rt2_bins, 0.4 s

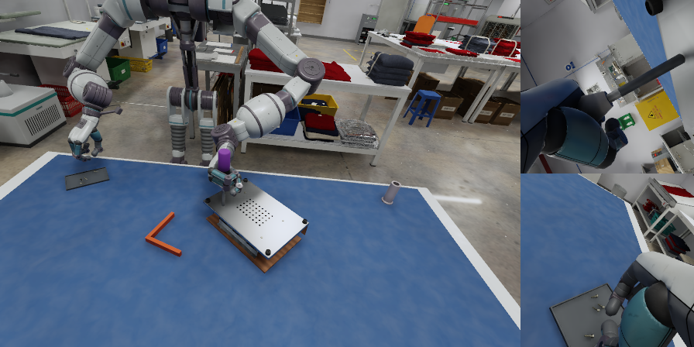R 505 -265 836, 0 -1 -100, 94 -35 1, 0, tips 24 44 133, 27 73 136, 9 54 93. L 757 369 982, 66 75 -4, -75 65 -6, 0, tips 48 -74 129, 29 -47 86, 8 -47 84. Base. Camera 1327 406 1461, -80 2 -60, -5 99 10

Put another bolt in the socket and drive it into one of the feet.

0 128 128 128 128 128 128 254 128 128 128 128 128 128 128 128 128 128 128 135 128 128 128 255 128 128 128 128 128 128 128 128 128 128 128 128
